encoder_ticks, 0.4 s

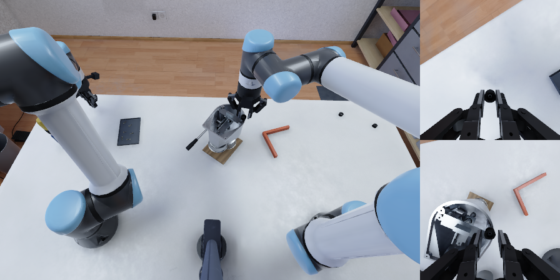R joints 25 -2 109 108 90 35, 423 -105 229, 0 -1 -100, -18 -98 1, 29. L joints -31 20 111 131 90 -60, 593 584 67, 0 1 -100, -48 -88 -1, 19. Camera -91 2 850, 53 2 -85, 3 -100 0
2328,2030,3291,3273,3070,2443,29,1696,2275,3307,3536,3071,1367,19

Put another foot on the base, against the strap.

2272,1988,3291,3232,3070,2425,35,1769,2175,3364,3489,3075,1488,11
